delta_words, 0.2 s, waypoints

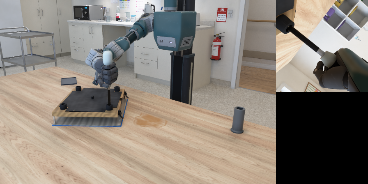R -138 278 932, -23 9 -97, 97 14 -22, 0, tips 35 65 102, 20 38 67, 5 37 67, -10 33 63, -22 32 59. Base. Camera 472, 0 32 95, 100 1 0

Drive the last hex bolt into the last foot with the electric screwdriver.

R right 0 tipright 1t499502499i500508490m500507493r500509492l501508489 B500500500
